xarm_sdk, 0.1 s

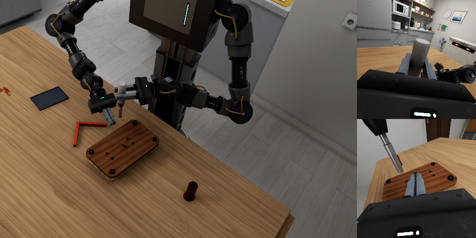R 480 -29 144, 52 83 -21, 85 -53 0, 3. L 468 -15 306, 66 -75 -5, -75 -66 0, 30. Base. Camera 1307 457 1250, -66 -17 -73, -42 89 17
right.set_servo_cartesian([480.4, -29.1, 143.8, 179.6, -77.8, 58.2])
right.set_gripper_position(22)
left.set_servo_cartesian([468.0, -14.6, 305.6, 179.6, -87.2, -48.2])
left.set_gripper_position(235)
base.move(0.0, 0.0, 0.0)

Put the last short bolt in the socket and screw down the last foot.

right.set_servo_cartesian([478.4, -27.1, 146.4, 181.2, -77.9, 56.1])
right.set_gripper_position(0)
left.set_servo_cartesian([468.1, -14.8, 305.8, 179.6, -87.2, -48.2])
left.set_gripper_position(0)
